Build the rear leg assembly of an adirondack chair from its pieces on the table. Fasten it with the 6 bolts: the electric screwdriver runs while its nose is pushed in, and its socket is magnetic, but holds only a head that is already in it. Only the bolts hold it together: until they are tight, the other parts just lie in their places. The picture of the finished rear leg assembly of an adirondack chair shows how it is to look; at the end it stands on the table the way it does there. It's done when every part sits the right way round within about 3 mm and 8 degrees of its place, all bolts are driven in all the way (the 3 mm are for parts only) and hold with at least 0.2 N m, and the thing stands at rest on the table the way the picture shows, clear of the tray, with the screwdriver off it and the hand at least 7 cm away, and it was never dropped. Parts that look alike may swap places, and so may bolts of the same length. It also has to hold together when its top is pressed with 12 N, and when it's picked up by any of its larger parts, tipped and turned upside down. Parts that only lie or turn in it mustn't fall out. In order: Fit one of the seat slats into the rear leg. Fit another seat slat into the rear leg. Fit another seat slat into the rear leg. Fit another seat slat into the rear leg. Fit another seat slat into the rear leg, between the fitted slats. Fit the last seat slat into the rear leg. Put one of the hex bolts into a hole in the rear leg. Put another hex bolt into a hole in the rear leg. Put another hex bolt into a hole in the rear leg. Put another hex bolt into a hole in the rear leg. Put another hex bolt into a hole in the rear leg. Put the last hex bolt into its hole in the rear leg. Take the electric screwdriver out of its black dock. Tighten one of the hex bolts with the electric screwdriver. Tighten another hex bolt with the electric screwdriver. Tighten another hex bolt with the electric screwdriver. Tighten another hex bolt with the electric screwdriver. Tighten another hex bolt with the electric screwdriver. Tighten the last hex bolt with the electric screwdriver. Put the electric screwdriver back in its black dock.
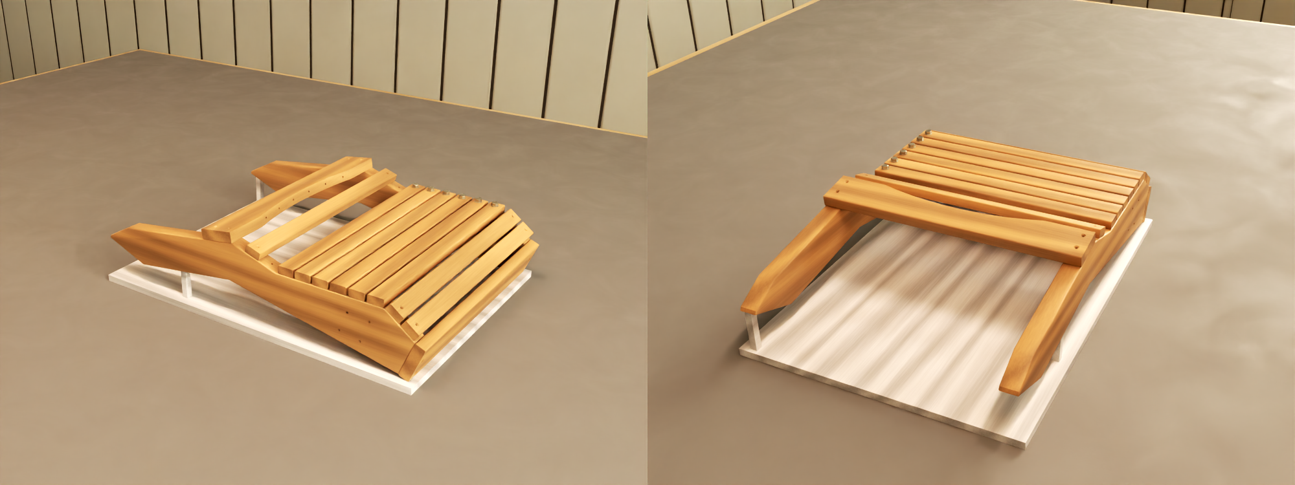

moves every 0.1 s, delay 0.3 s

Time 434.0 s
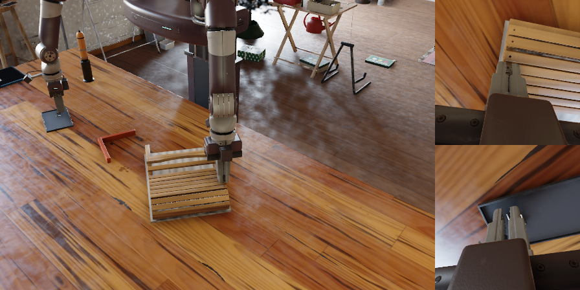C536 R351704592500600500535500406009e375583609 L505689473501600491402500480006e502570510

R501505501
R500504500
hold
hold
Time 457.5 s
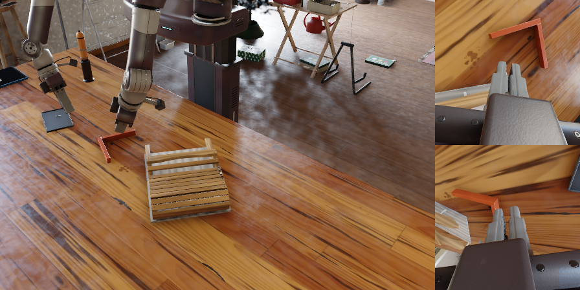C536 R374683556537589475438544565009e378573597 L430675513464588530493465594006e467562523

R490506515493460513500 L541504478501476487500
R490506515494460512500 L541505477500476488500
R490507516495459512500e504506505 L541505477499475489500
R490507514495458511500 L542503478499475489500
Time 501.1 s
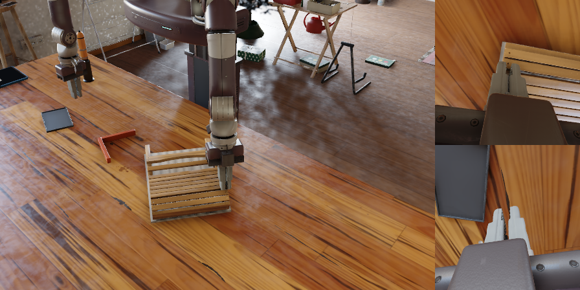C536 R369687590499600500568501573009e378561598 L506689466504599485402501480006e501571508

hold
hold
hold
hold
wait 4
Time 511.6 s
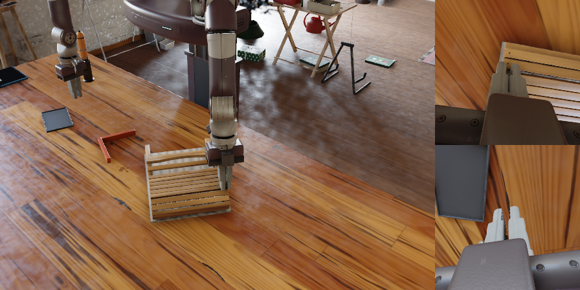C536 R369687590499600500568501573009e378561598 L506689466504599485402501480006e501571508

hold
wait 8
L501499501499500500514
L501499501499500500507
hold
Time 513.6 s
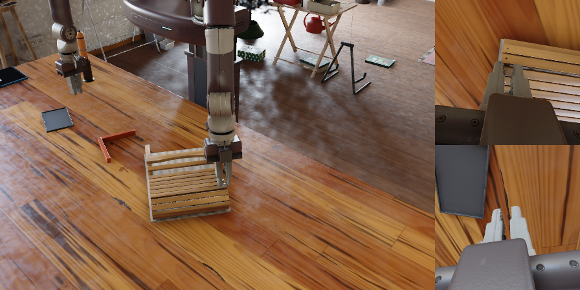C536 R371681592498600498565503576012e378554600 L503685468504599485401502486016e499566509

R517460519496489503500 L460480530502521498500
R515469516496491503500 L460480529502521498500
R510484512497493502500 L459481529503521498500
R505498507 L459483530503522498505
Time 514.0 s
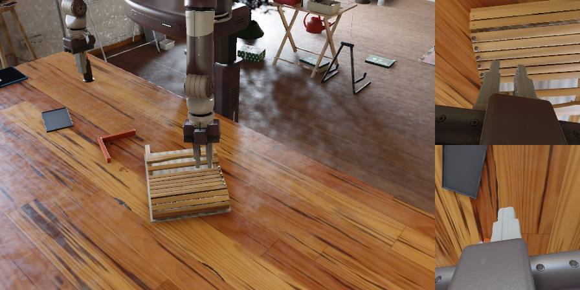C536 R378662600494599490552512585000e386536609 L487677479504599487401506515022e488556514

R501505503 L459484531503522498500
L459483531503522498503
L461482531503521499500
L462481530502521499503
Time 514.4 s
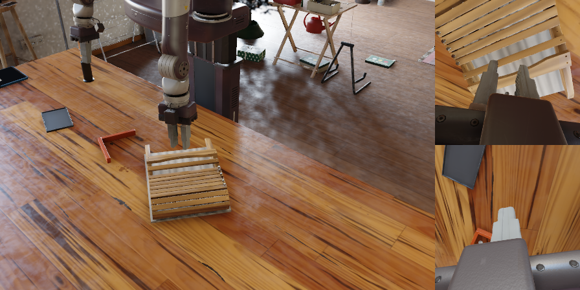C536 R380659603492599487546515587000e387533612 L470669491503599489411508545027e476547522

L462481529502522499500e477484523
L461481530503522499503
L460481529503522499500
L461482529503521499503
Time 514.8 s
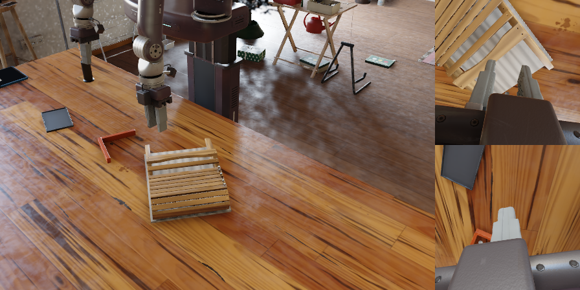C536 R380659603493599487546515587000e387533612 L453661503503599490430509571033e465540532

L461483529503521500500
L460483529503521500500
L459483529503522500500
L459484527503522500505
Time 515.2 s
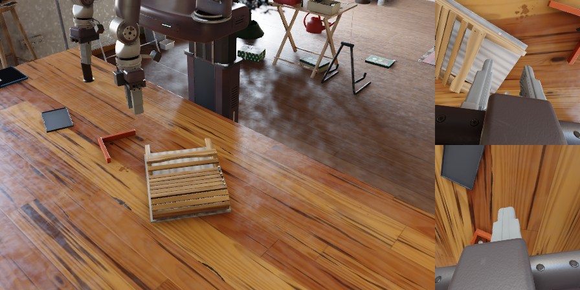C536 R380660603493599487546515587000e387533612 L436654515502600492456508589039e456534542

L460485526502521500500
L460485526502521500503
L460484527503522500500
L460483526503522500503
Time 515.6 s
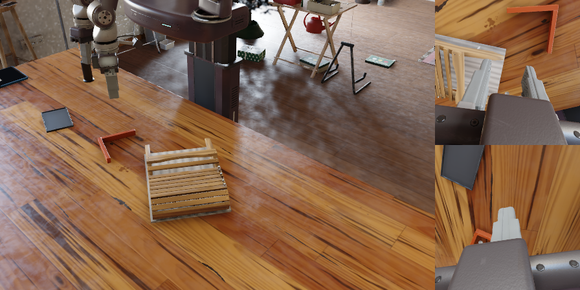C536 R380660603493599487546515587000e387533612 L419647527502600494487506599044e449531551

L459482526502522500500
L460481526502522500503
L461480527502521501500
L462481528503520501500
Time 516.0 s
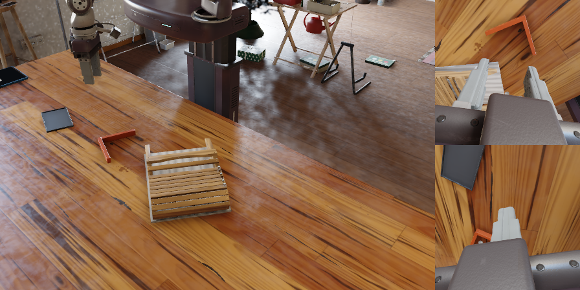C536 R380660603493599487546515587000e387533612 L402640538501600497519503598050e443531559

L466484527502519501500
L469488524502517501500
L478495516501512501500
L490504508501506501505
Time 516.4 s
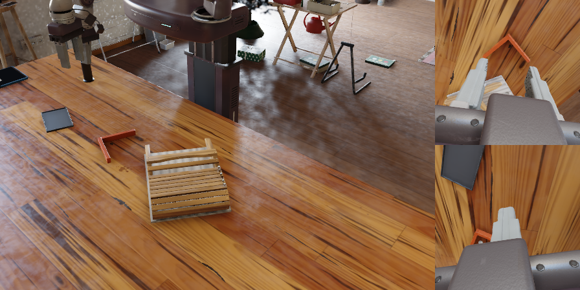C536 R380660603493599487546515587000e387533612 L384632551501600499550501587053e438533565

L498505503
L501502500500500501497
hold
L501499500
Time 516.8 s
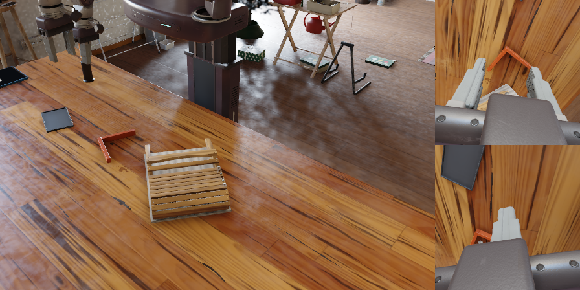C536 R380660603493599487546515587000e387533612 L379633554500600500557500582058e434536567

hold
hold
hold
hold
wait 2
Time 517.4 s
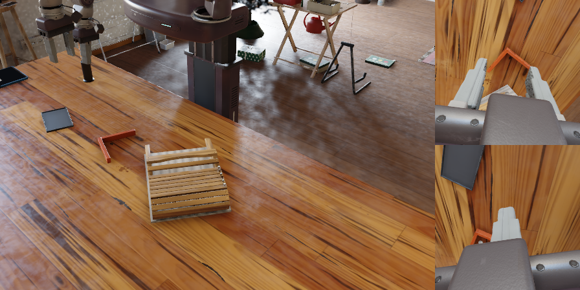C536 R380660603493599487546515587000e387533612 L379633554500600500557500582055e434536567

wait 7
B499499496
B497496486
B495492474
B493488462
B490485451
B487482442
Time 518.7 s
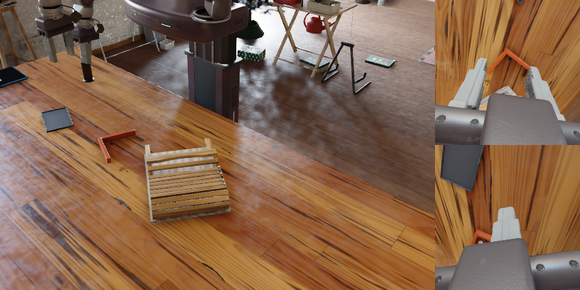C536 R380659606492599488549515586000e387533618 L377633557499600500559500581055e432535571

B486480434
L502499501500500500500 B485479428
B484478424
B483476421
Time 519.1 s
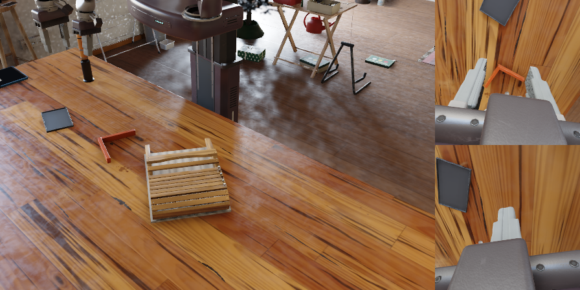C536 R376660629491599489561515578000e385533641 L366633581500600500571500571055e422535587

B483477422
B483478425
B485479430
B486480435
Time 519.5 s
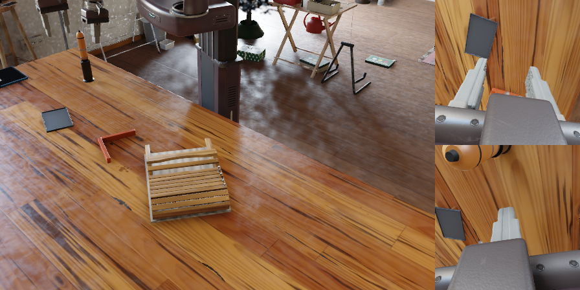C536 R378660662488599491577515562000e389533672 L357633618500600500585500553055e412536611

B488483444
B491486455
B493490466
B495493477
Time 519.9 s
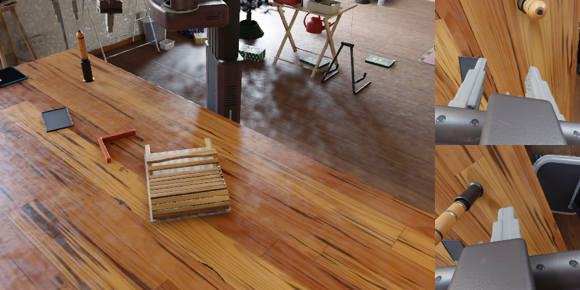C536 R386660691487599493588515545000e398533697 L356633652500600500594500534055e409536632

L501499498 B498497490
hold
hold
hold
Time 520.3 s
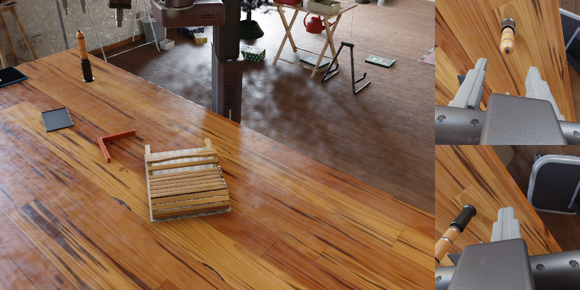C536 R391660703486599495592515537000e402533705 L358633667500600500597500526055e409536641

hold
hold
hold
hold
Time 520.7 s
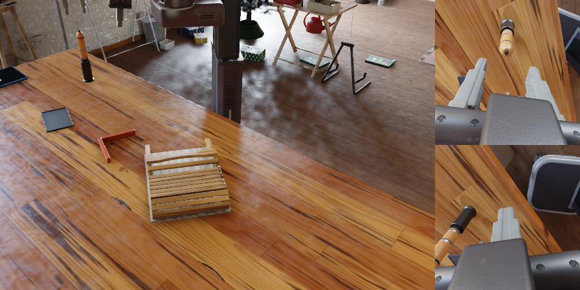C536 R391660703486599495592515537000e402533706 L358633666500600500597500526055e409536641

hold
hold
hold
hold
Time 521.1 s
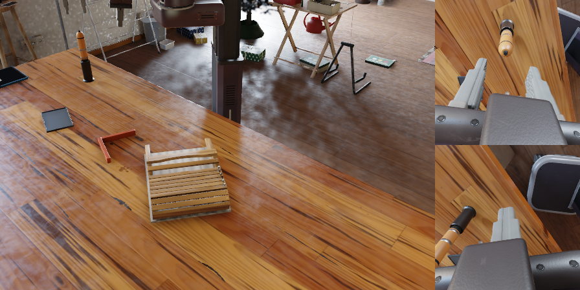C536 R391660703486599495592515537000e402533706 L358633666500600500597500526055e409536640

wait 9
R501501499 L501501499
R501510499 L501507499
R500521499 L501514499
R499536499500499500500 L500525497500499500500
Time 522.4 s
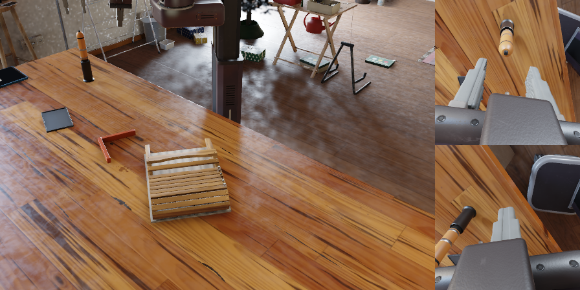C536 R391660703486599495592515537000e402533705 L358633666500600500597500526055e409536640

R500547498 L500533494
R500546498 L500533494
R500537498500499501500 L501526497
R502525499 L502519498
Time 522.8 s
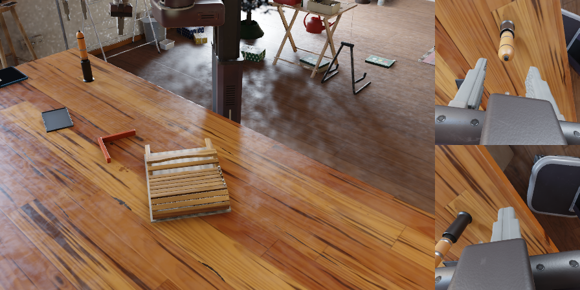C536 R390675703487599495592514538000e394548705 L358644665500600500596500527055e405542642

R503515499 L502512499
R502506499 L502505499
R501502499
hold
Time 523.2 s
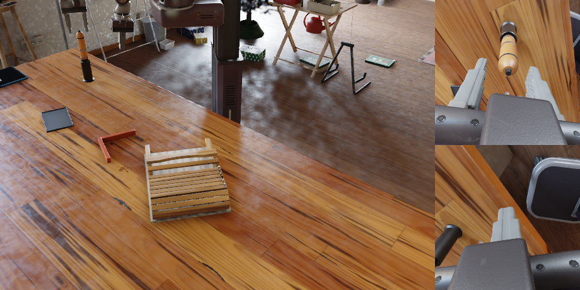C536 R390687703486599495591515538000e389561705 L358653664500600500596500527055e403547642

hold
hold
hold
hold
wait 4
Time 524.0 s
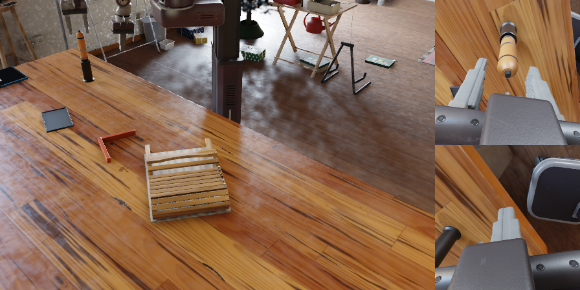C536 R390688702486599495591515538000e389562705 L358653664500600500596500527055e403547642

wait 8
L501500499
L501505500
L501511500
L502517499
L502521499
L502521499
L502520499
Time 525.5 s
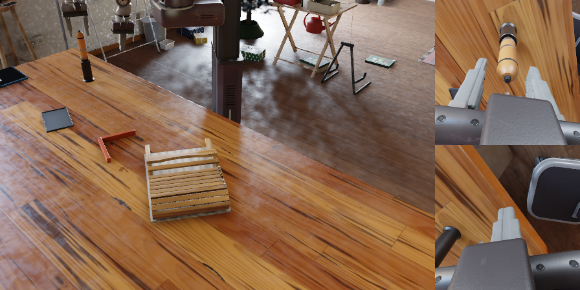C536 R390688702486599495591515538000e389562705 L358658665500600500596500527055e401551643

L502517499
L502512500
L501506500
hold
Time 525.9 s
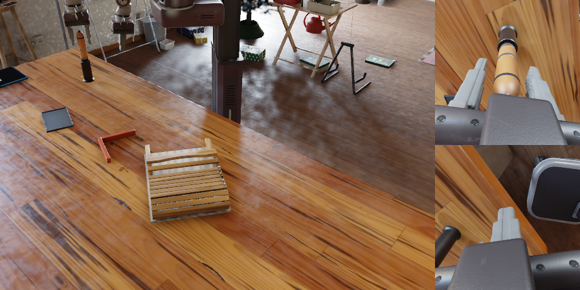C536 R390688702486599495591515538000e389562705 L358667664500600500596500527055e399557644

hold
L501498499501500500460
L501499499501500500460
L501499499500499501460
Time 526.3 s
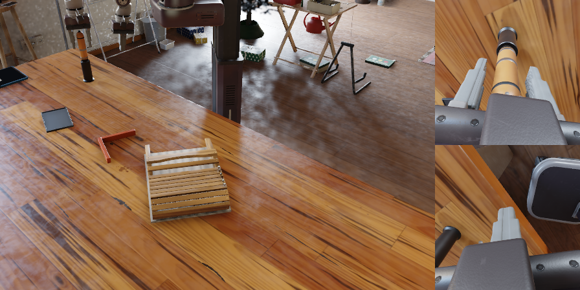C536 R390688702486599495591515538000e389562705 L358669665500600500596500527055e399559644

L502499499500499500490
L502499499500500500490
L502499499500500500490
hold
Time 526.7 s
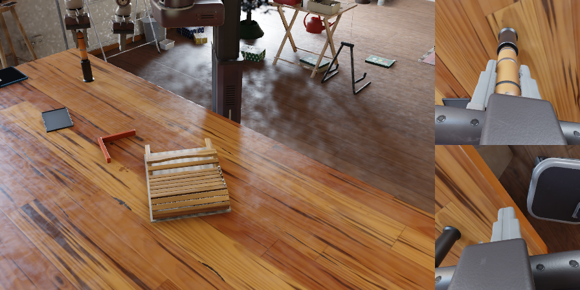C536 R390688703486599495591515538000e389562705 L358669665499600501596500527030e399558644

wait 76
L502497499
L502488499
L502482499
Re509499499 L501485500
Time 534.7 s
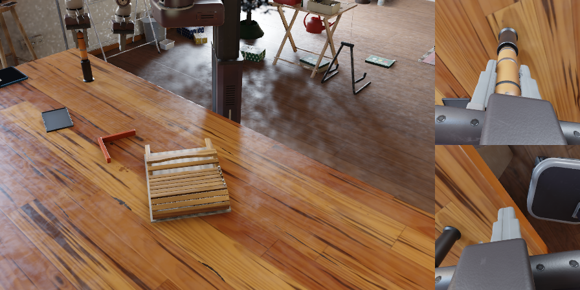C536 R390688702486599495591515538000e389562705 L358668665499600501596501527030e399558644

Re516498499
Re519498499 Le498500501
Re518498500
R500498499501500499500e515498498 L500494500
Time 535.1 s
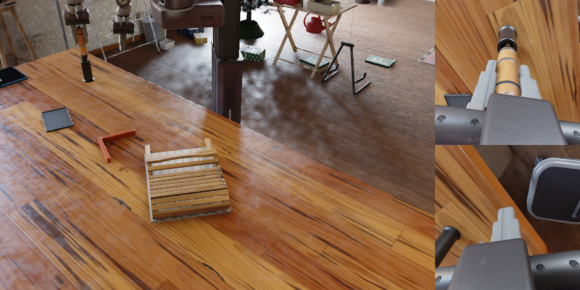C536 R390688702486599495591515538000e393562705 L358664665499600501596500527030e401555643

R502494498503500494500 L501477500e504484498
R501488494505499488500e502488487 L501455500
R497488482506498482500 L501447498
R492490469507496479500 L505452490500498499500
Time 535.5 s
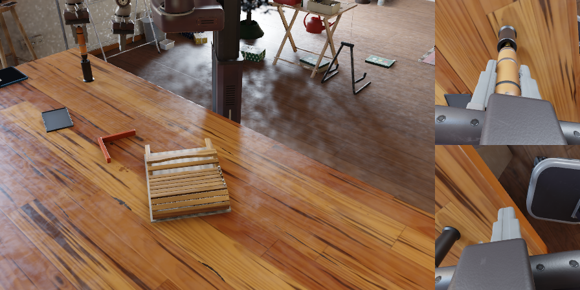C536 R390687702489599496592511538000e399560704 L358660665500600500596500527030e402552643

R487491458505494482500 L509465473500492500500
R484493452502492488500 L515481456500487500500
R483494450499490496500 L520491448500485499500
R483493450496488502500 L522494447499485499500
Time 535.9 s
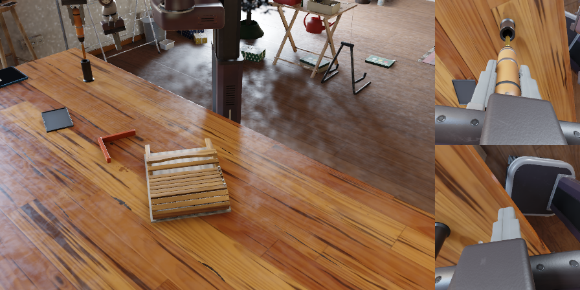C536 R387683690516599505589483543000e395559691 L360641660499600501595501532030e408537638

R482494451494487505500 L521495448499484500500
R479495452494487507500 L520495449499484500500
R477496453493487509500 L518498449499484499500
R476495453492487509500 L517499449499484499500
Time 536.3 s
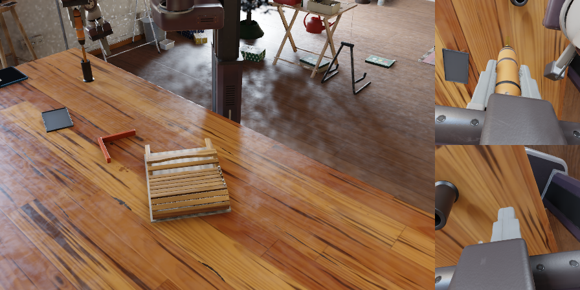C536 R379680669516599505580484558000e396560678 L368638638499600501585501552030e413529626

R477496452492487509500 L518499448500484500500
R479497452493487509500 L521497448499485500500
R479497451493487509500 L522498450499485499500
R479498453494488508500 L521499453499485499500
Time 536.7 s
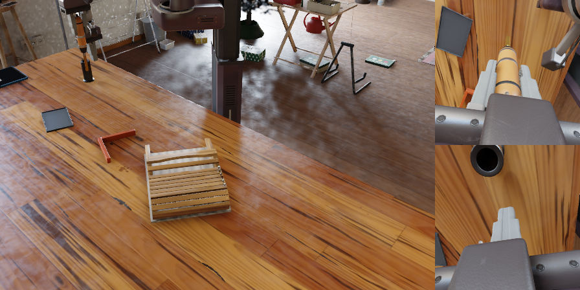C536 R369679649504600498568499573000e398562670 L375638616499600501571500571030e417524614

R482499459495489506500 L517499458499486500500
R485500468496491504500 L513499465499489500500
R491504482497495503500 L507503479499493500500
R496508493498498502500 L504507491
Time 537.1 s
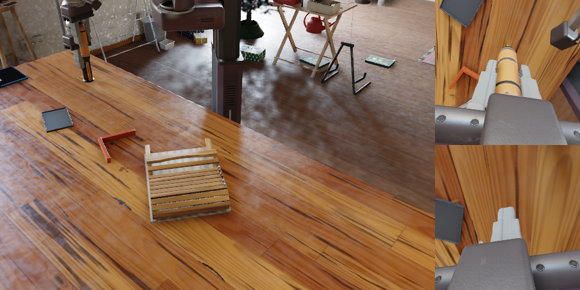C536 R361678629495599490554511584000e399567662 L383638596499600501554500584030e421522603

R499506499
L501500501
hold
hold
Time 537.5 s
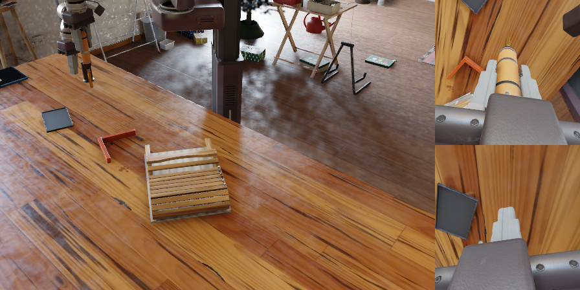C536 R358680624493599487549514586000e398571660 L385640590499600500549500587030e421523600

hold
hold
hold
hold
hold
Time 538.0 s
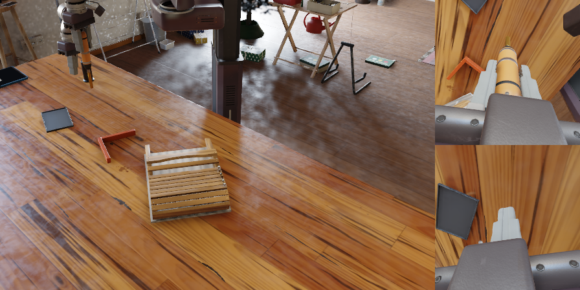C536 R358680624493599487549515586000e398571660 L385641590499600500549500587030e421524600

hold
B500502503
B498508511
B496518523
B494528535
B492536546
